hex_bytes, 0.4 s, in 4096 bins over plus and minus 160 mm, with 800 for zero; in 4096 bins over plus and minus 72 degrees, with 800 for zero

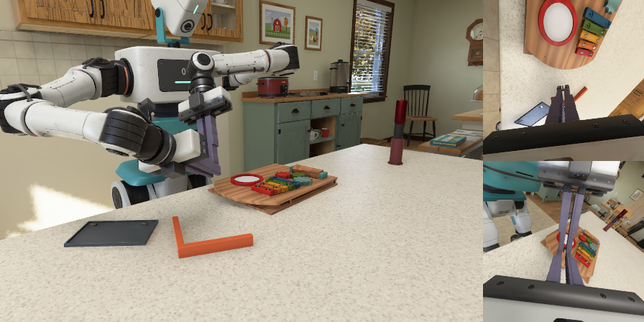R -71 194 681, 46 47 76, 88 -34 -32, 10. L -75 173 693, 12 83 -55, 88 -34 -32, 6. Base. Camera 283, 0 25 97, 100 2 0

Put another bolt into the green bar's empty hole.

7AF7CC66B8257B1816EC688E8A475F8278117A6F84800800800
